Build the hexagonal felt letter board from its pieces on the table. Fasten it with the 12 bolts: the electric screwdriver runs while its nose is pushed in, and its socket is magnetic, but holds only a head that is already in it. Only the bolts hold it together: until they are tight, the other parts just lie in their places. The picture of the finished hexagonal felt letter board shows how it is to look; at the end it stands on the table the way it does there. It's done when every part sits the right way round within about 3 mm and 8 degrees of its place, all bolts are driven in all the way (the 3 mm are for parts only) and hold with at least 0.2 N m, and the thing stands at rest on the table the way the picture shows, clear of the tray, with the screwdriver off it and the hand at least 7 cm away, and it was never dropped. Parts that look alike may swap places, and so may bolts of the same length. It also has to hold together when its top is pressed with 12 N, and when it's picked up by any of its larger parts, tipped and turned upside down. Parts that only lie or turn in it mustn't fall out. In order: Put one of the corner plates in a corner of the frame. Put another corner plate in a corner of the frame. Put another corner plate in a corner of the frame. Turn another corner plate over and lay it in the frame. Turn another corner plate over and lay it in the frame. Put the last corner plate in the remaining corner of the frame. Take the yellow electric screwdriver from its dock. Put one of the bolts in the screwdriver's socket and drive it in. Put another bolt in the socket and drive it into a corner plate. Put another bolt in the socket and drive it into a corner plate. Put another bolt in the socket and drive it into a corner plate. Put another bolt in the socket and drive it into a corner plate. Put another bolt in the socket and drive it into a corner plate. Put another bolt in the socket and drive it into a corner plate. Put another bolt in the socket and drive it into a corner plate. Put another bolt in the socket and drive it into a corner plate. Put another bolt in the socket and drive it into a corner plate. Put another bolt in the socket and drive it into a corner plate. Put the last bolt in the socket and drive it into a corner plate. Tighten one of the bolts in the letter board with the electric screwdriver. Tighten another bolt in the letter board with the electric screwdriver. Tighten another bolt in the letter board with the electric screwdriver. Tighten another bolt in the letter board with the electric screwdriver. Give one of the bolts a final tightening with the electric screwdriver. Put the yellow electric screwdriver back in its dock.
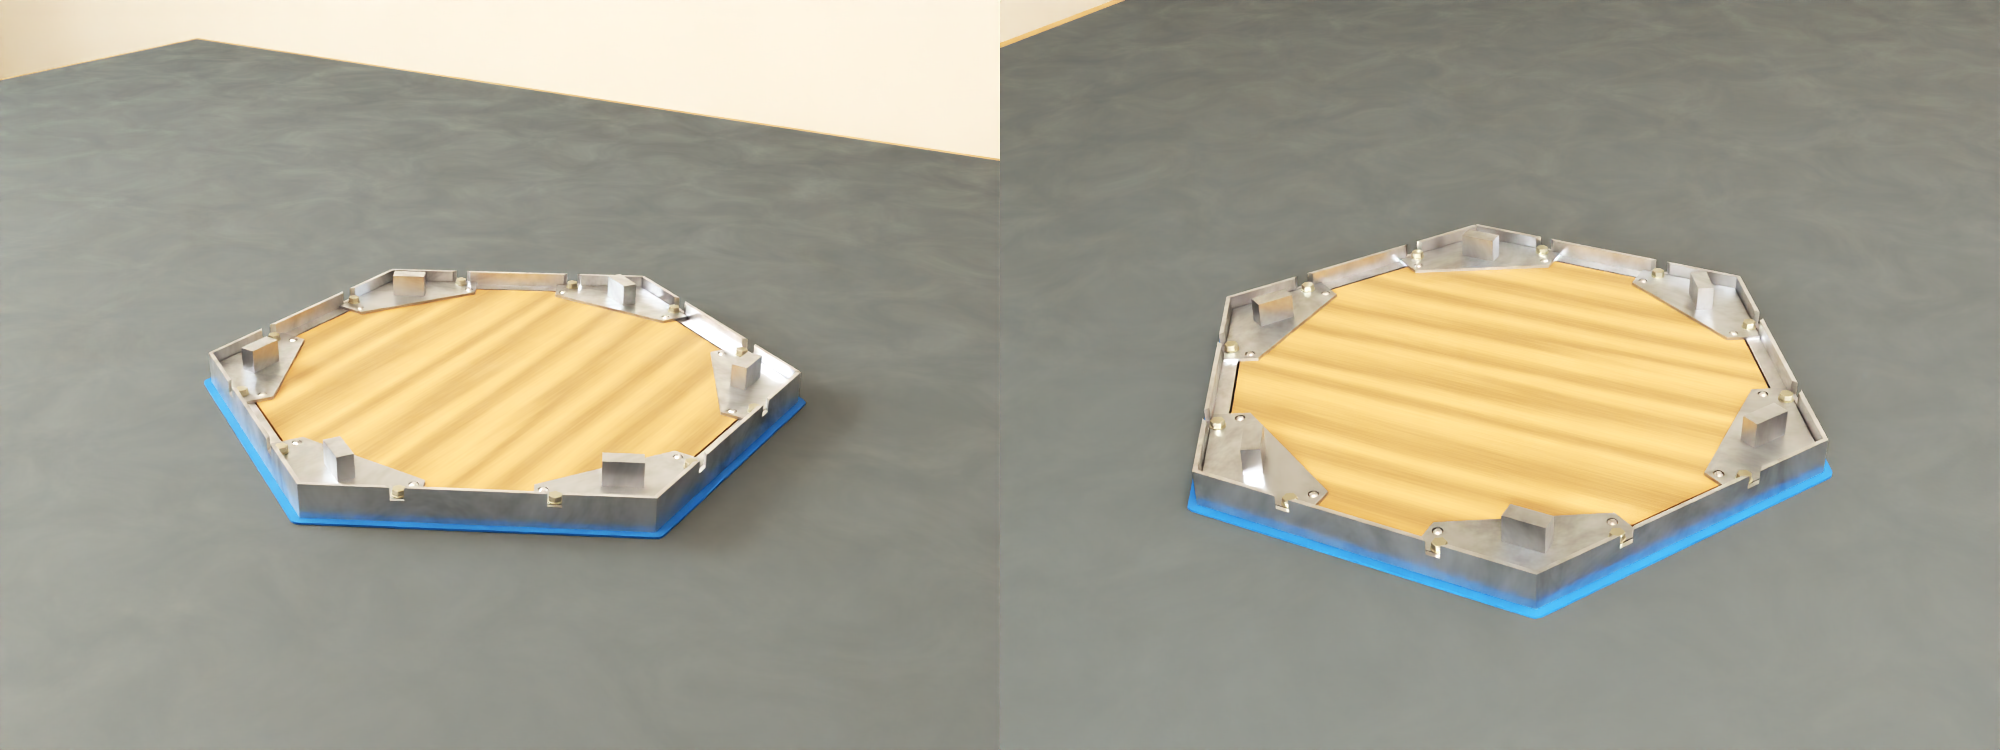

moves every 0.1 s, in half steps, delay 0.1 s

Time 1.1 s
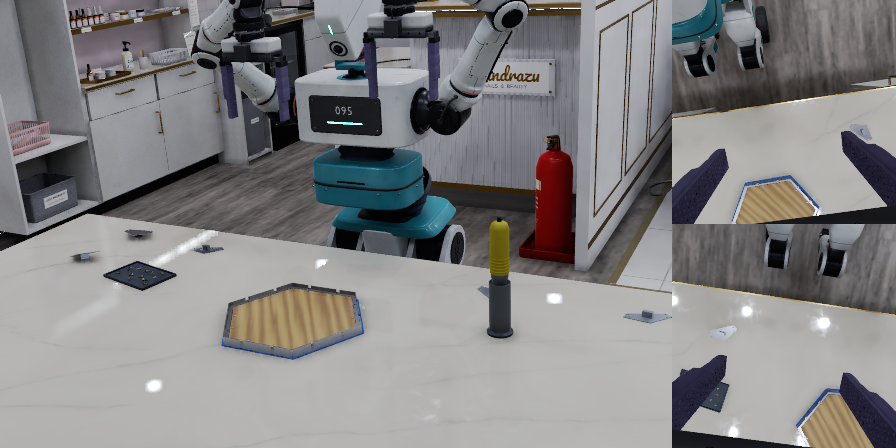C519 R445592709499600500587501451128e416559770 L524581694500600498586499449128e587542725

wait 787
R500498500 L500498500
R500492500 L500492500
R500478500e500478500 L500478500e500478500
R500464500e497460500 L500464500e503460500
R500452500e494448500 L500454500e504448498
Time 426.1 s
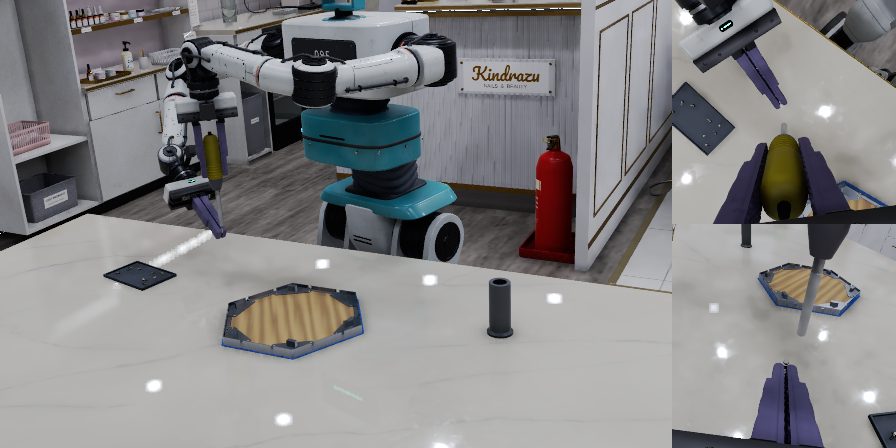C519 R419659707550551430418500442001e390581816 L417618701501600499598499518034e480564656

L498504514
L500500506
hold
hold
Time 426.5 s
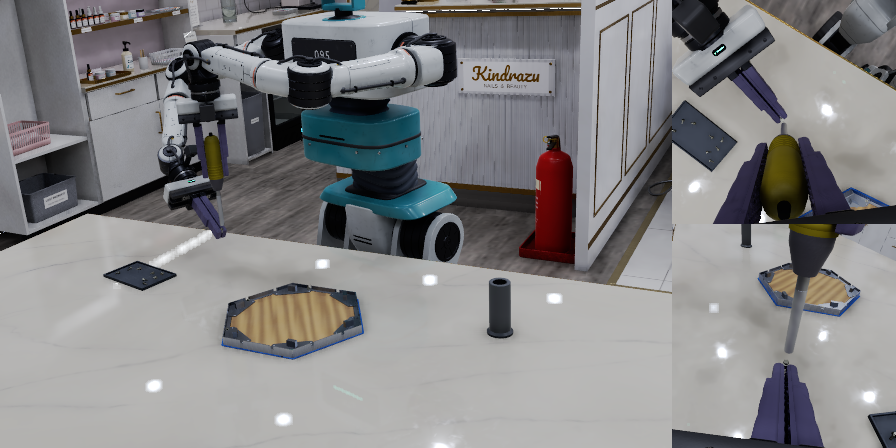C519 R419659707550551430418500442001e390581816 L416620706501600498599499512034e478565658

hold
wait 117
L499500501
L497502506
L496504507
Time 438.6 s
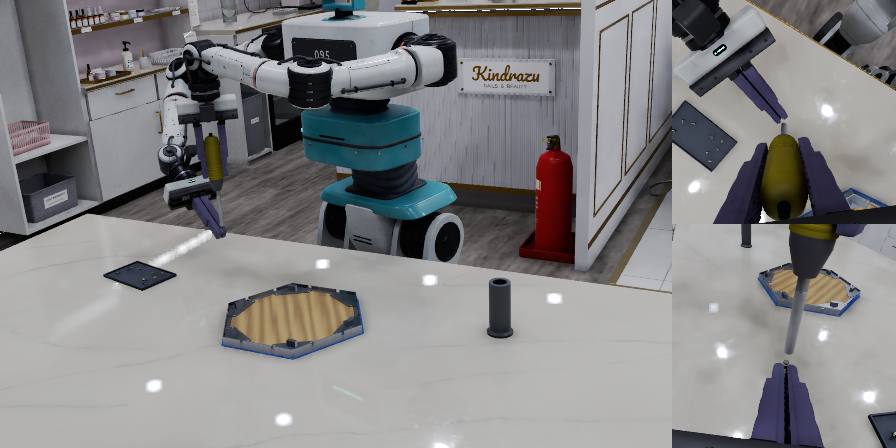C519 R419659707550551430418500442001e390581816 L416620706501600498599499512034e478565658

L496504507
L497506506
L500508503
L501510501
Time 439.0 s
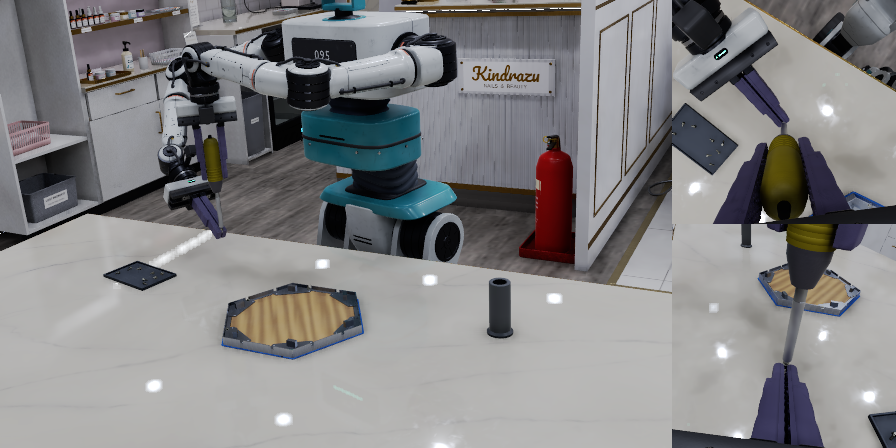C519 R419659707550551430418500442001e390581816 L415622707501600498599499512034e478566660

L500510500
L500510500
L500508500
L500508500
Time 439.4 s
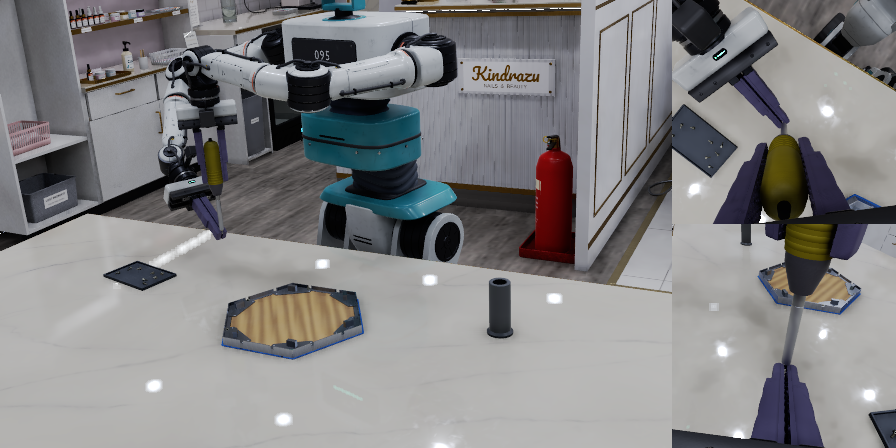C519 R419660707549552430418500442001e389581815 L415624707501600499599499512034e478567660

hold
hold
hold
L501502501
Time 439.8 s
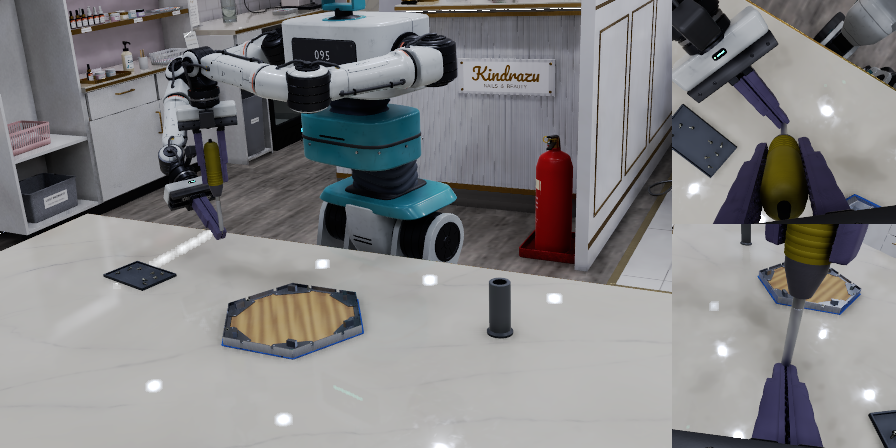C519 R419659707549552430418500442001e389581815 L415624707501600498599499512034e478567660

L500496500
L500492500
L500492500
L500492500
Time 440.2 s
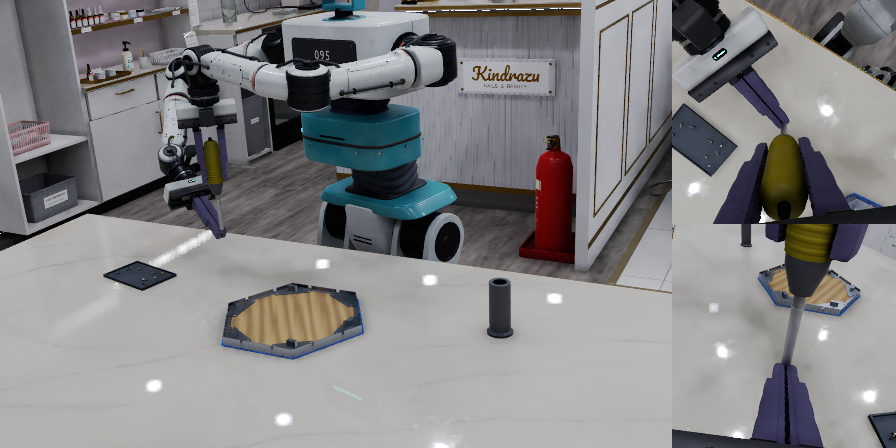C519 R419659707550551430418500442001e389581815 L415623707501600498599499512034e478567660

hold
hold
hold
hold
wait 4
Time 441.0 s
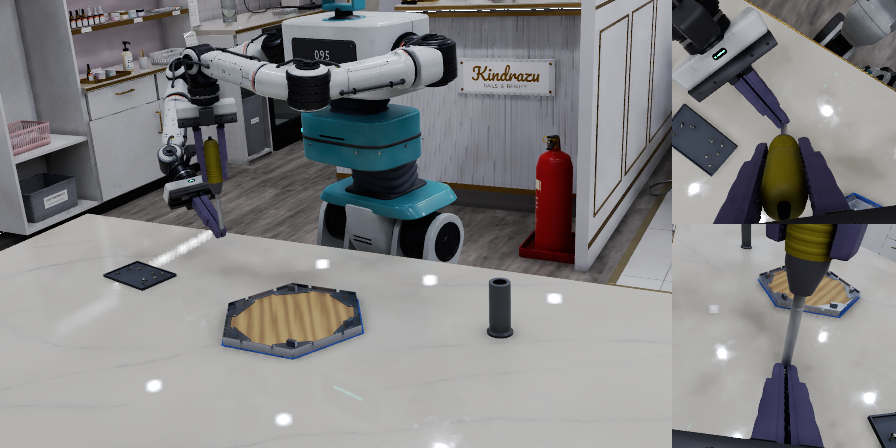C519 R419658707550550430418500442001e390581816 L415623707501600499599499512034e478567660

L500490500
L500484500
L501484496
L502488491
L502492491
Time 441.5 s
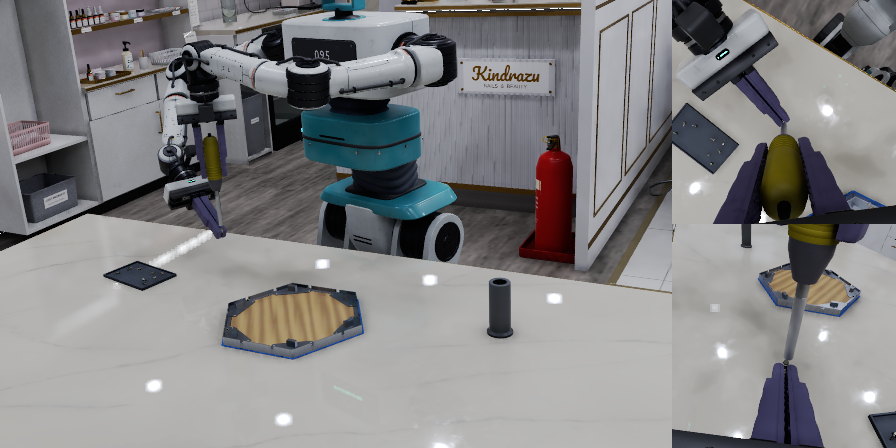C519 R419659707550551430418500442001e390581816 L415620707501600498599499512034e478566660

hold
hold
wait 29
L500500503
L499504504
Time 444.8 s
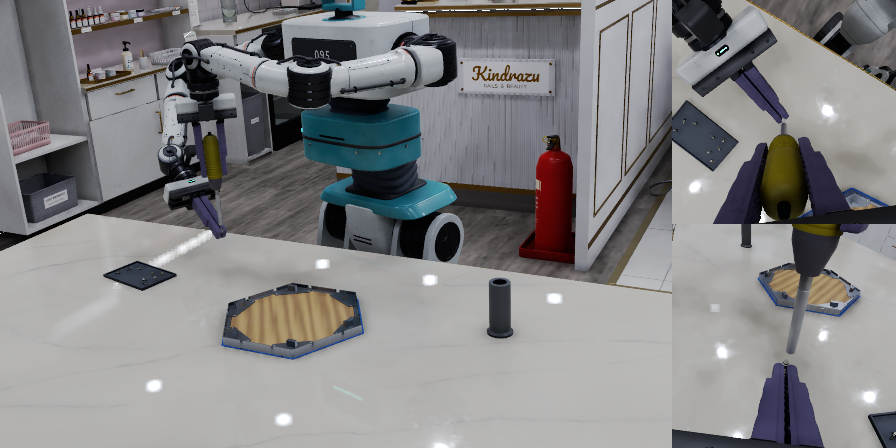C519 R419659707550551430418500442001e390581816 L416620706501600498599499512034e478565659

L497506506
L499506507
L499508507
L500510503
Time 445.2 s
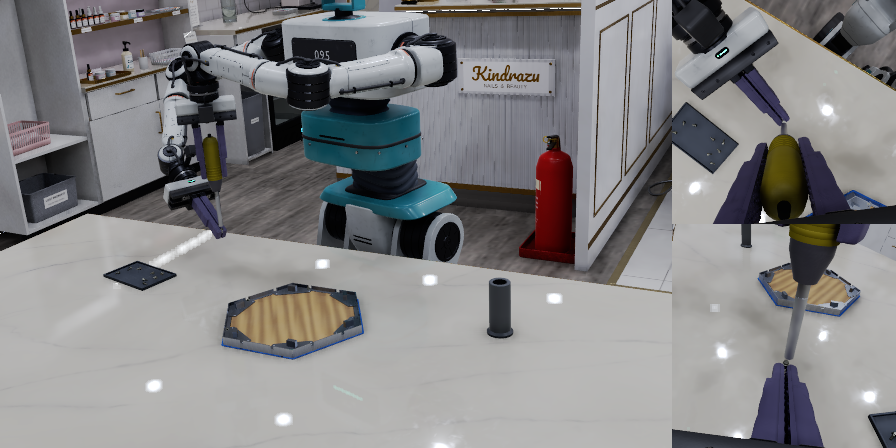C519 R419659707550551430418500442001e390581816 L415621707501600498599499512034e478566660

L500510500e503500497
L499510499
L500508500
L500508500
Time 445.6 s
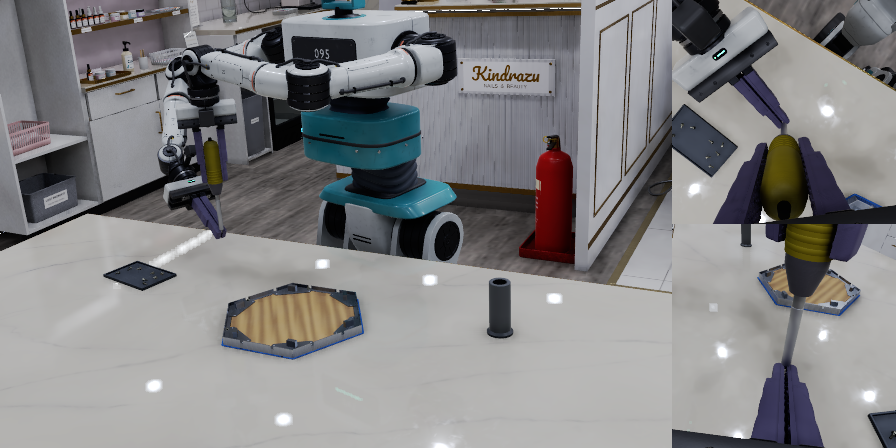C519 R418659707550551430418500442001e390580815 L415623707501600499599499512034e478566660

L500506500
hold
hold
L500506500
L500502500
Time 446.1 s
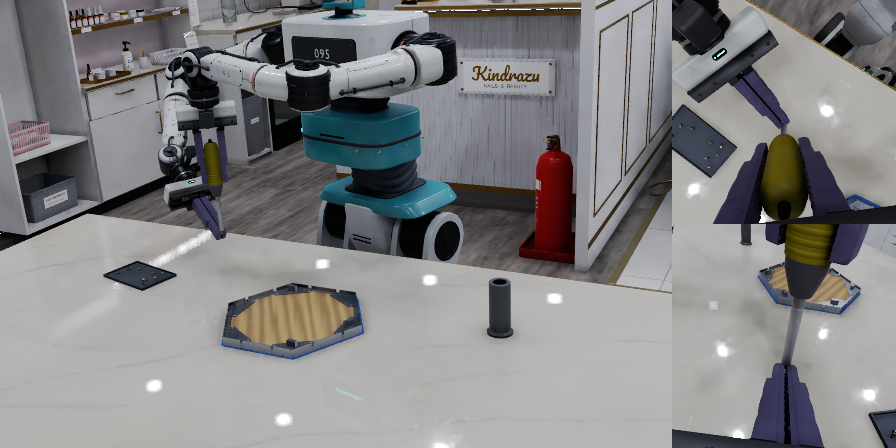C519 R419660707549552430418500442001e389580815 L415624707501600498599499512034e478567660

L500496500
L500492500
L500490500
L500492500
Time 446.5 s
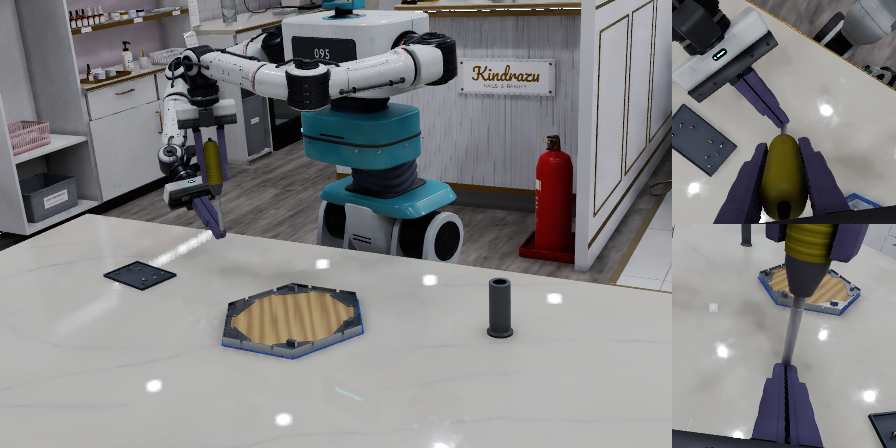C519 R419659707550551430418500442001e389580815 L415623707501600498599499512034e477566660

hold
hold
hold
hold
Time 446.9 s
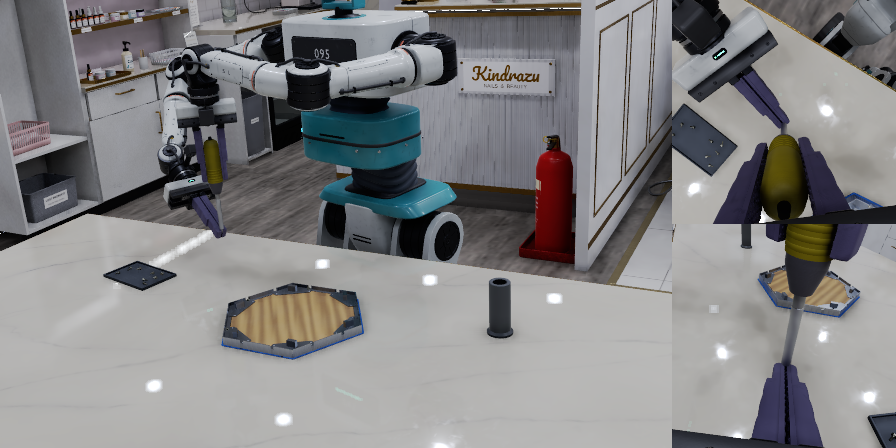C519 R419659707550551430418500442001e390580815 L415623707501600498599499512034e478566660

hold
hold
hold
R500502500500500500514
R500502500500500500507
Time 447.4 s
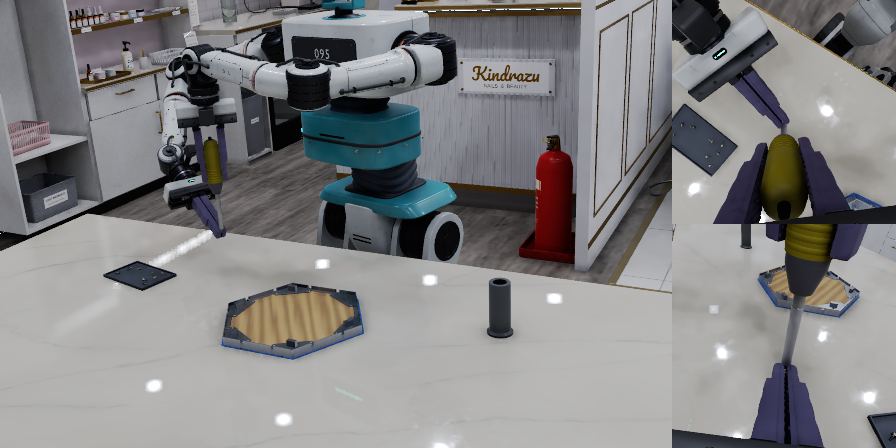C519 R419659707550551430418500442001e390580816 L415623707501600498599499512034e478566660

hold
hold
R501502501
L500498500
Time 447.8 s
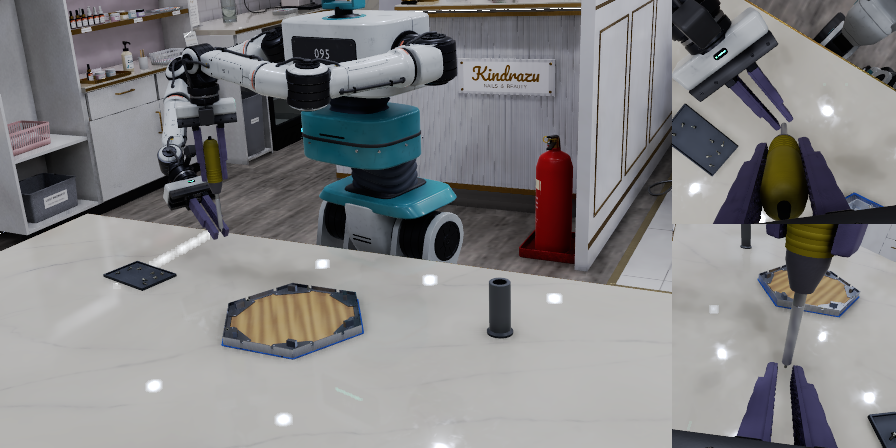C519 R419659707550550430418500442015e390580815 L415622707501600498599499512034e478566660

R500500500
hold
hold
hold
hold
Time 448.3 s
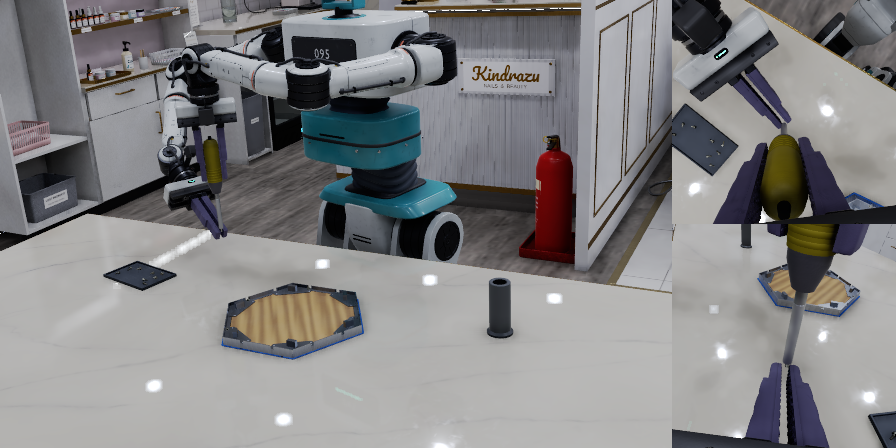C519 R419659707550551430418500442007e390581815 L415622707501600498599499512034e478566660

hold
hold
hold
hold
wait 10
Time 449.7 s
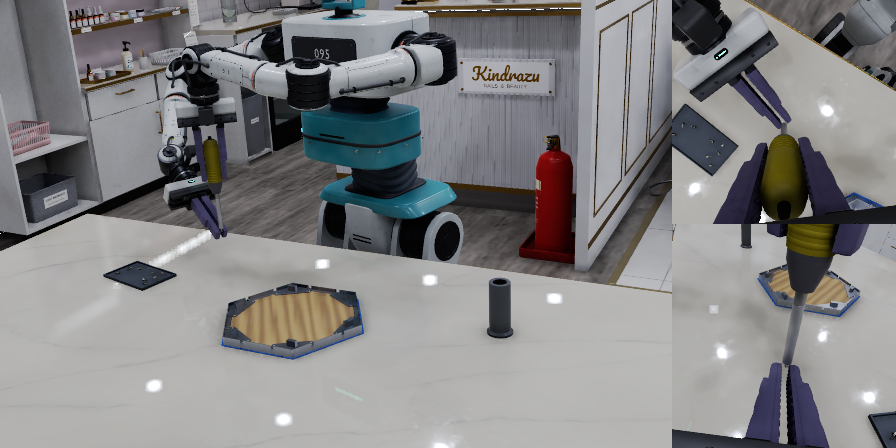C519 R419659707550551430418500442007e390581815 L415622707501600498599499512034e478566660

R497500506 L500492500
R492502512 L501482499500498500500
R481504521504498504500 L506476484500492500500
R470508530509496511500 L514474464500488500500
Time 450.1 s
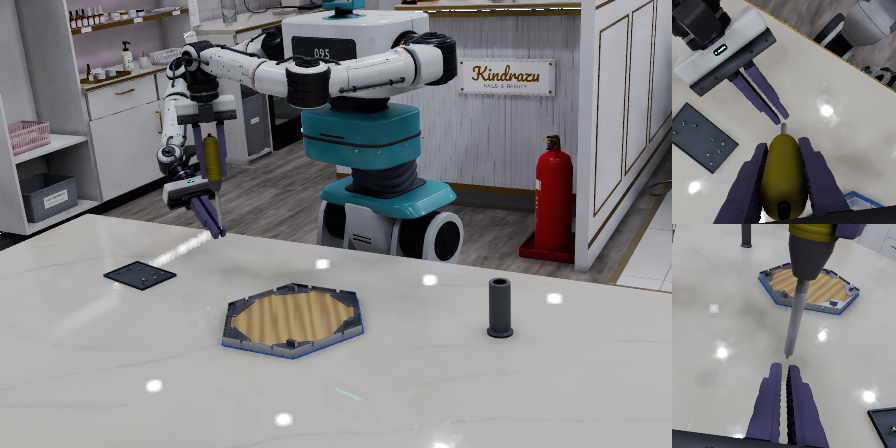C519 R417659709550551430418500442007e390580816 L415620707501600498599499514034e478565660

R458512522514494521500 L521484438501484501500
R446514502520490529500 L529498415500480500500
R438514481526486534500 L531508404500476500500e551504438
R438514467530486538500 L531510404500474500500
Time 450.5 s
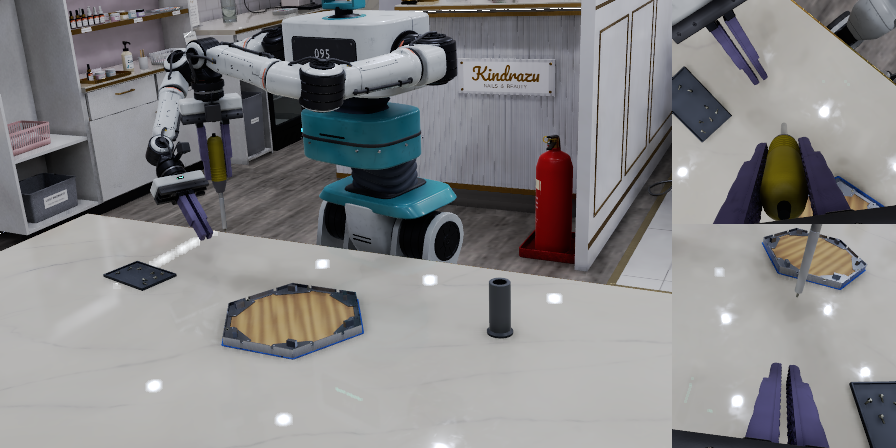C519 R407662712544567440423493437007e389576816 L420618691500600499596500527034e484565650

R440514464530484538500 L531510407499474499500
R442512466531484537500 L530508408500474497500
R442510469533484535500e481464396 L529506407500472500500
R441510467533482535500 L528508404500472500500
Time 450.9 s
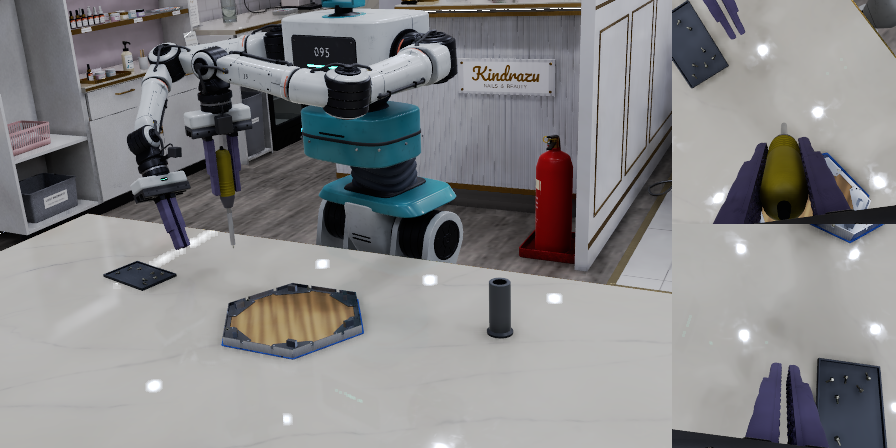C519 R393664704528588463434490426007e383569798 L426621670501600499589499546034e496567639

R441510467533480533500 L530508405499472499500
R441512467532482530500 L529508407499472499500
R449518470529484527500 L529506407500472500500e548498474
R461524475524486522500e522500408 L530506408500470500500
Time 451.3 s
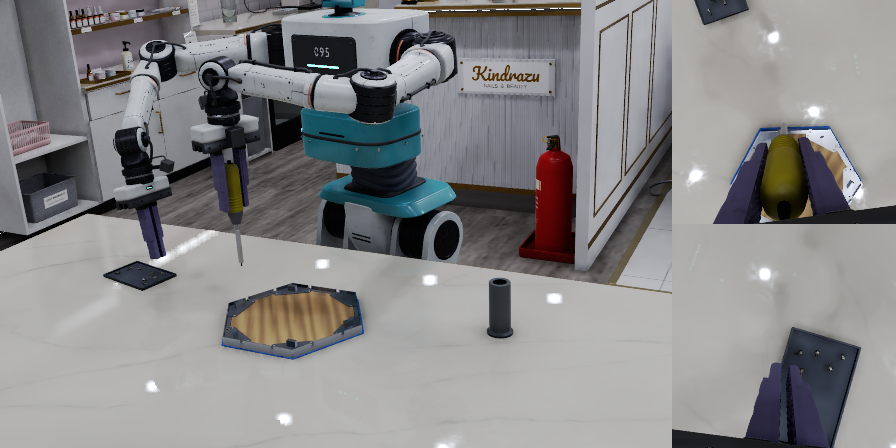C519 R379666697510599489447495415007e382564773 L432623648501600499577499564034e507569631

R474524484516490515500 L531506407497470500500e543500480
R488518492510494509500e512506460 L531506407497472500500
R497514500506496505500 L533510408500472500500
L530506408500472500500e531496490
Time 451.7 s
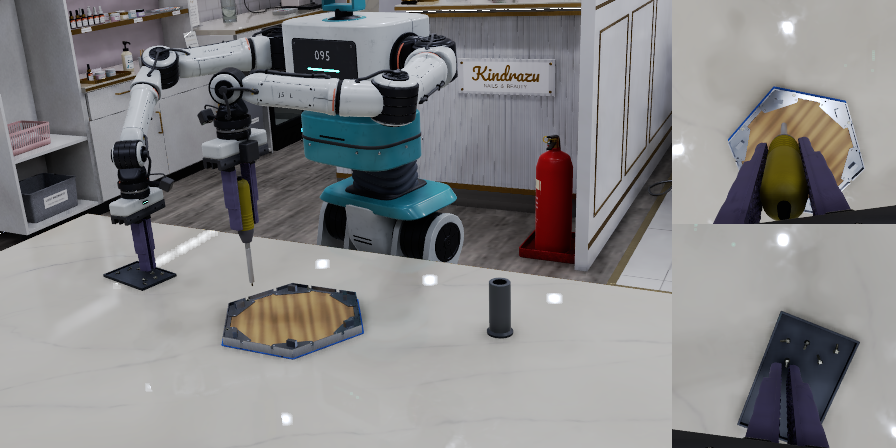C519 R375670694501600501453501412007e386566758 L440625626502600499561500579034e517569627

L530510411500474500500
L530510408497474500500
R500502500 L530510405497474500500
L528508404499476501500
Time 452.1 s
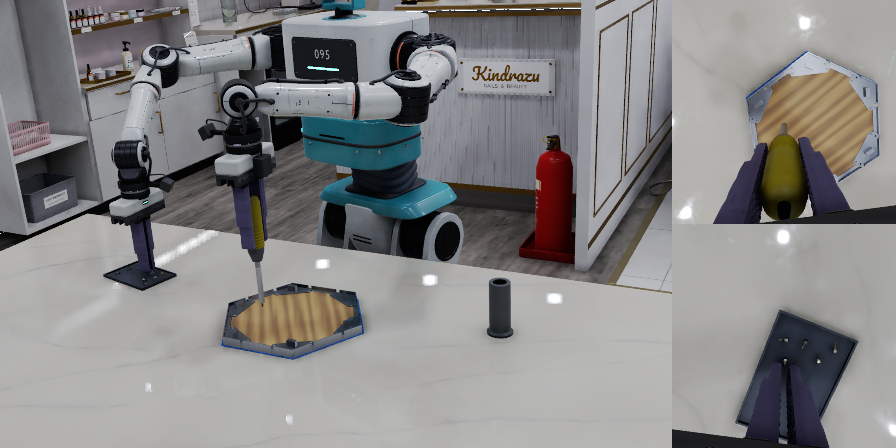C519 R375670694500600501453501412007e386565757 L447628605502600500543500590034e522569625

L525514417500480500500
L521528435499482499500
L514532458497488500500
L506528479497492500500
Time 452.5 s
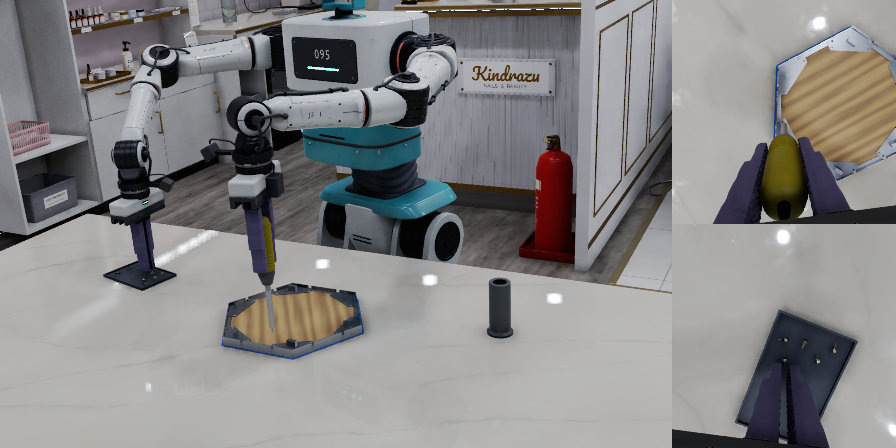C519 R374670694500600501453501412007e386565757 L452633588502600500529499596034e522570625

L501514490
L499504499
hold
L500498503
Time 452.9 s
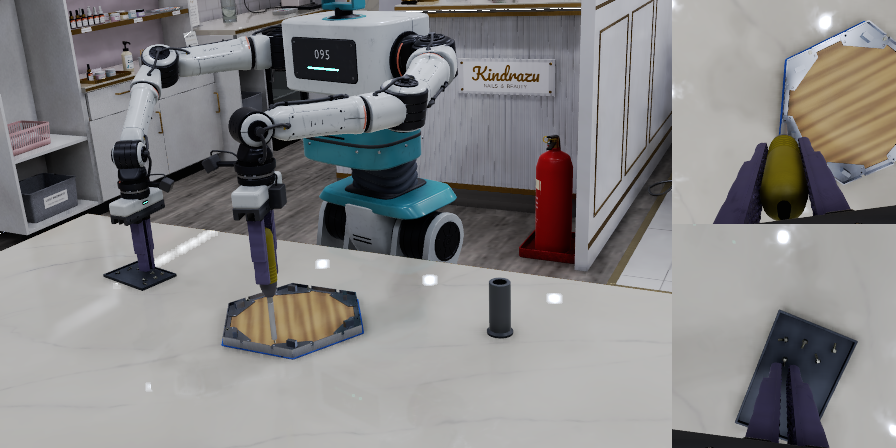C519 R374670694500600501453501412007e386565757 L452636586502600499527500596034e521572626

hold
hold
hold
hold
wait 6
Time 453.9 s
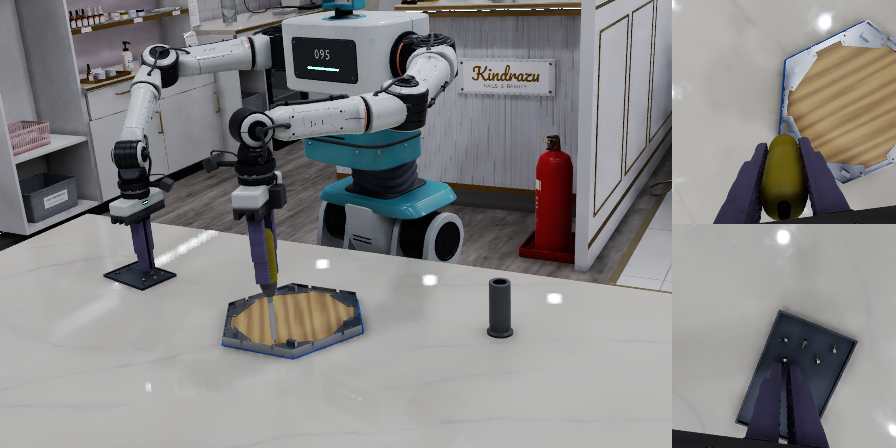C519 R374670694500600501453501412007e386565757 L453636586502600499527500596034e521572625

hold
hold
hold
hold
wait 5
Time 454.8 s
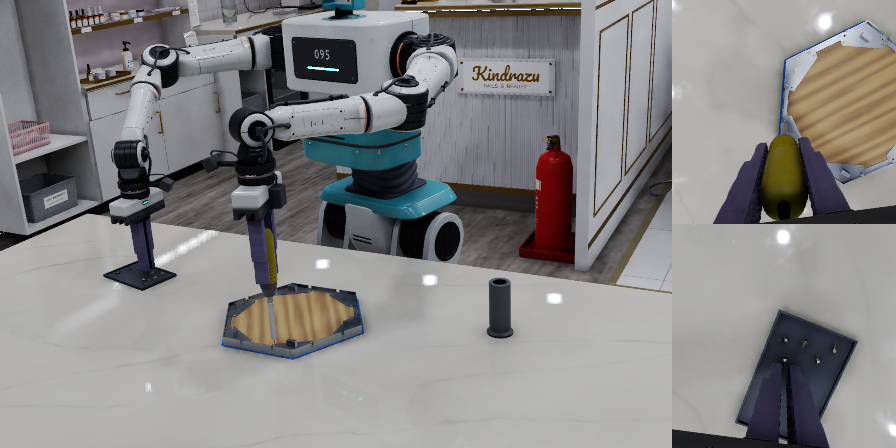C519 R374670694500600501453501412007e386565757 L452636586502600499527500596034e521572625

hold
hold
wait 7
R500502500 L499500501
R501508501 L494504503
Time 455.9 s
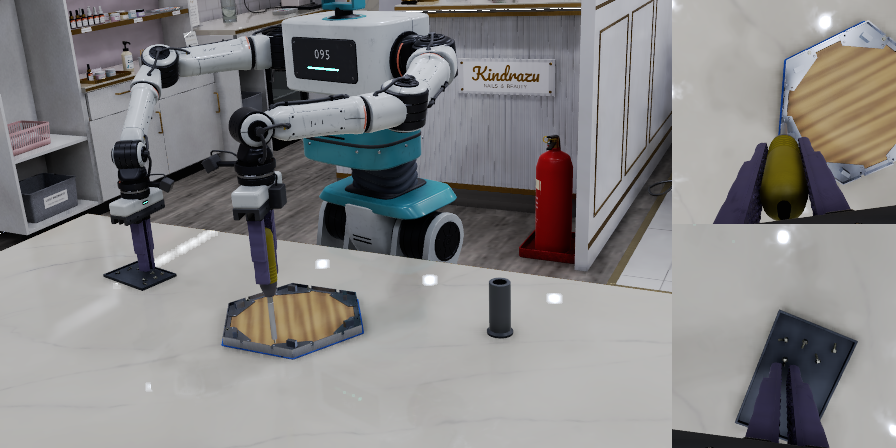C519 R374670694500600501453501412007e386565757 L452636586502600499527500596034e521572625

R501514501 L492508503
R499514501 L496508502
R499512501 L500506500
hold
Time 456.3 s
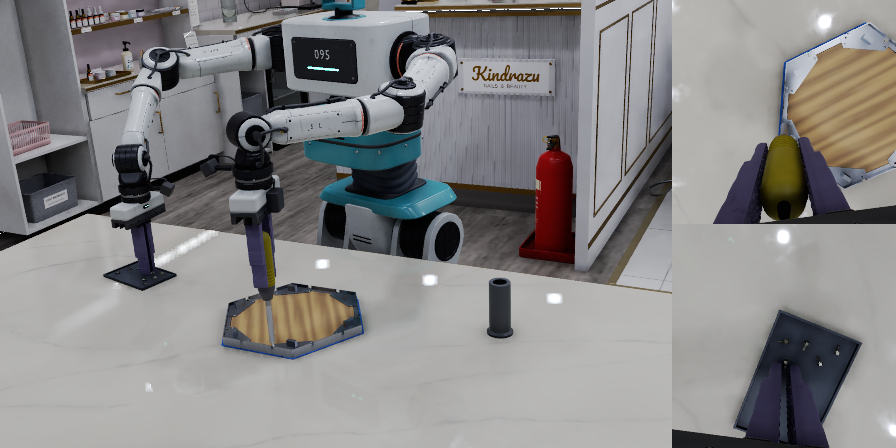C519 R374673694500600501453501412007e386567757 L451638586502600499527500596034e520573626

hold
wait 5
L500500500
L500504500
L500506500
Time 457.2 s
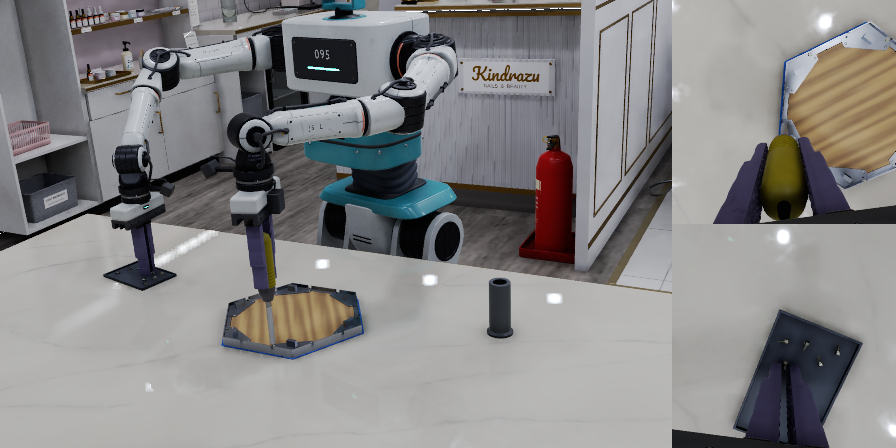C519 R374673694500600501453501412007e386567757 L452638586502600499527500596034e520573626

L500504500
L500502500
hold
hold
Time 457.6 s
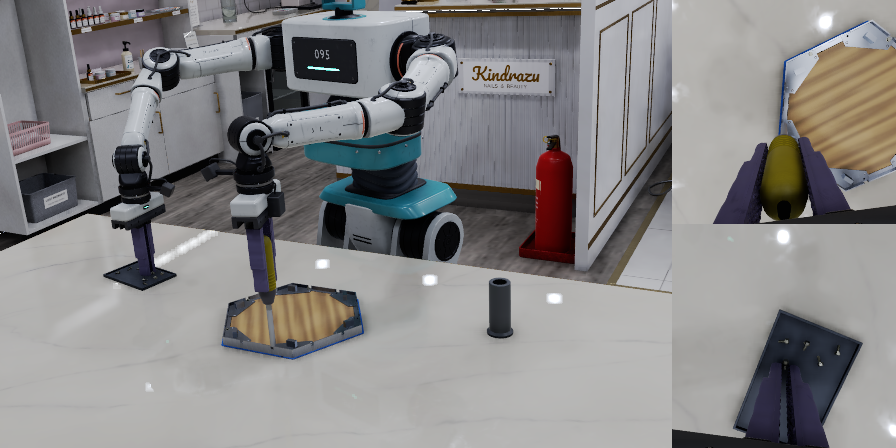C519 R374673694500600501453501412007e386567757 L452639586502600499527500596034e520574626

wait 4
R501502501500498500493
L500502500
L500506500
L500506500e501496499
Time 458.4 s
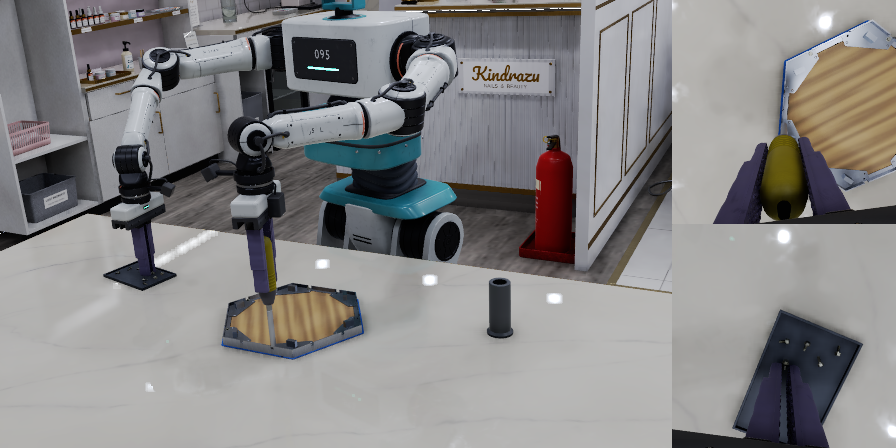C519 R375673694500600501454501411003e386567757 L452640586502600500527500596034e520574626

L500508500
L500508500
hold
hold
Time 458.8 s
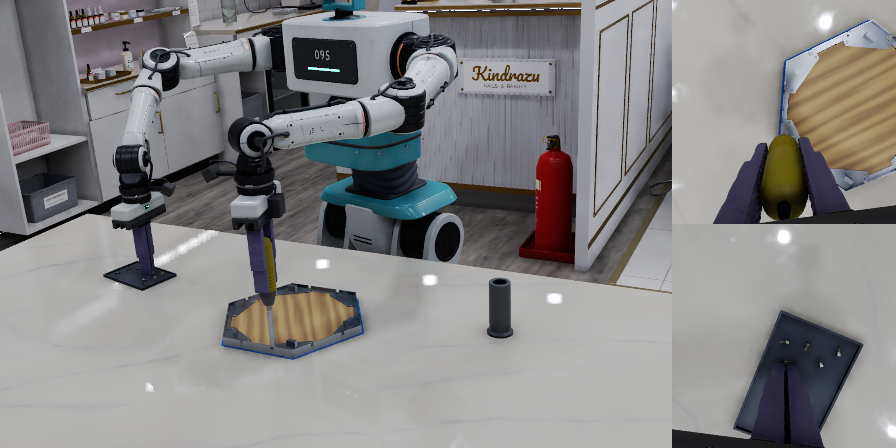C519 R375673694500600501454500411001e386567757 L452640586502600499527500596034e520573626

hold
hold
hold
hold
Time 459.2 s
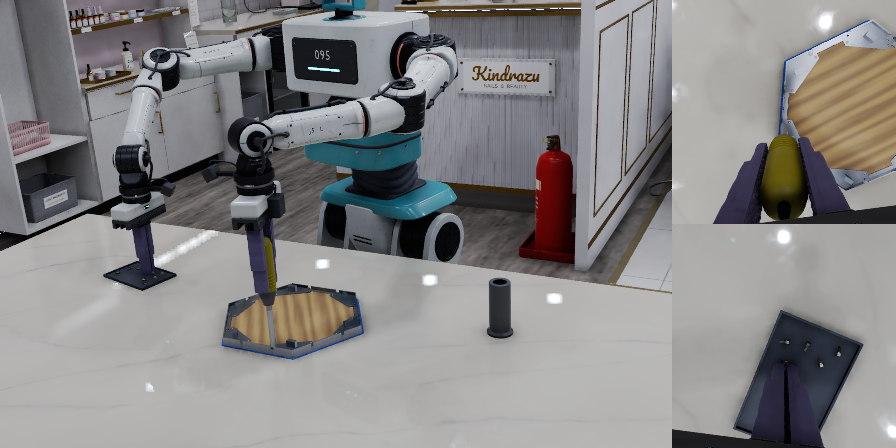C519 R375673694500600500454500411001e386567757 L452640586502600499527500596034e520573626

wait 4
R497498500 L500508500501498501500
R497488500 L500508500501494501500
R501474499494504495500 L500508500500492500500
R507462498482508487500 L500508500500488500500
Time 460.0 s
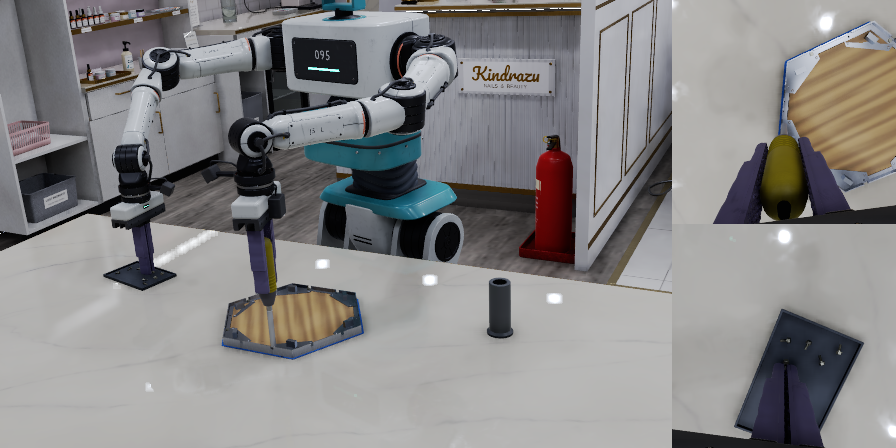C519 R374672695500600501454501411001e386567758 L452640586501600500525500597034e520573626

R514458508474512478500 L500508500500486500500
R526462522468514473500 L500508500500486500500
R534472534465516468500 L500508500500486500500
R536482538465516465500 L500506500500486500500
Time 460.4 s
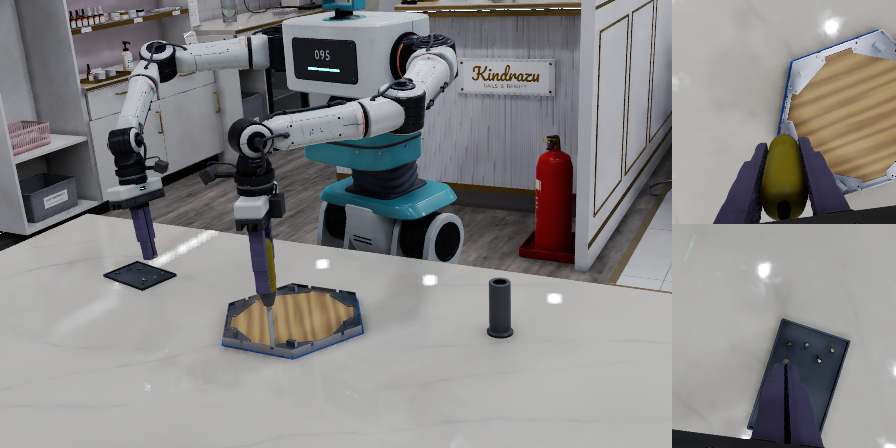C519 R378664697513598482446492416001e382565774 L452640586502600500516500599034e520573626

R536490538463516463500 L500506500500486500500
R537492537464514462500 L500508500500486500500
R534490540467514462500 L500508500500484500500
R533488541467512462500 L500508500501484501500
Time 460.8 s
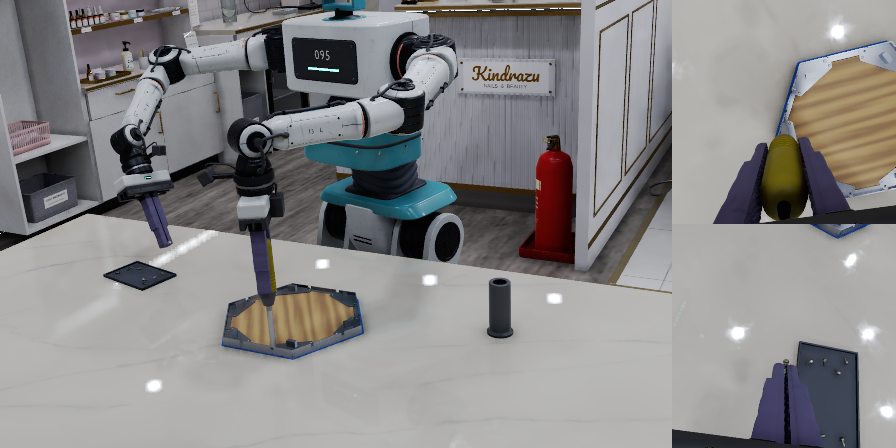C519 R387662705533583454434486426001e383572800 L452640586502600500505500600034e520574626

R533488544467512462500 L500508500501486501500
R532488545469510460500 L500508500500486500500
R532486545468508457500 L499508501500486500500
R533484544468508457500 L500508500500486500500
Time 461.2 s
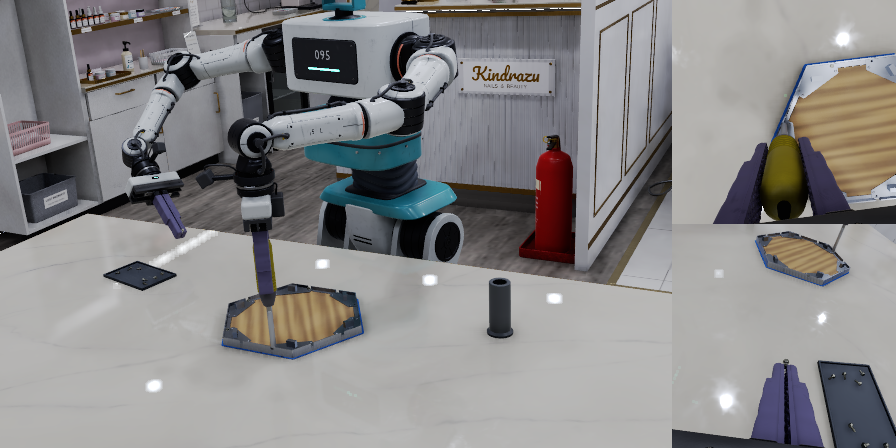C519 R394659715548557434424490436001e389578816 L453640585502600500494500600034e520574626

R532486543473506464500 L500504500500488500500
R526488543478504471500 L500500500501490501500
R520492537485502481500 L500498500
R515496528 L500500500500498500500
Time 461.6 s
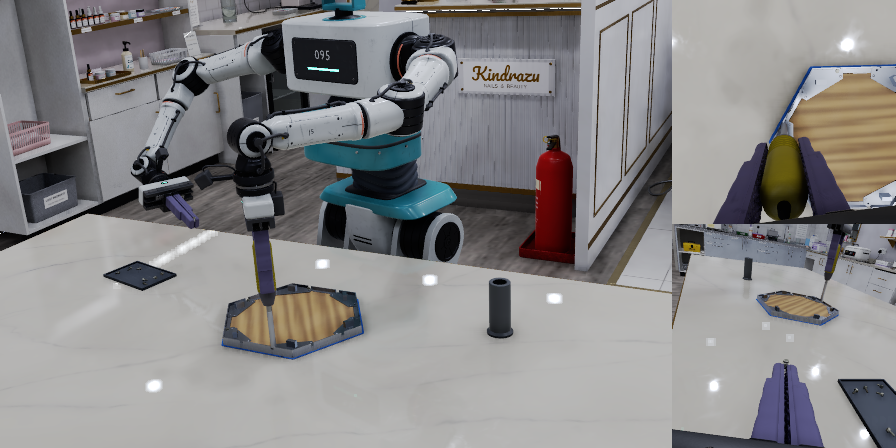C519 R401657724556528422419498441001e393583821 L453640585502600500485500599034e520574626

R512498516500500497500
hold
hold
hold
